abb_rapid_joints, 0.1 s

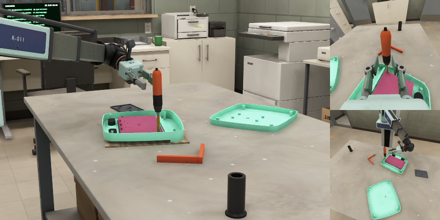R joints -38 78 124 124 -67 -110 -66, 642 209 190, 20 -93 -31, -98 -19 -7, 35. Torso joints 675. Base. Camera 56 -1239 473, 40 89 -23, 91 -41 -1
MoveAbsJ [-37.9,78.2,123.6,123.6,-66.5,-109.5,-65.7], vmax, fine, tool0;
g_MoveTo 35.1;
Set_torso [675.0];
Set_base [0.0,0.0,0.0];

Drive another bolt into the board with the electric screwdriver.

MoveAbsJ [-38.0,73.4,131.0,131.0,-65.0,-107.5,-61.1], vmax, fine, tool0;
g_MoveTo 29.4;
Set_base [0.0,-0.1,0.0];
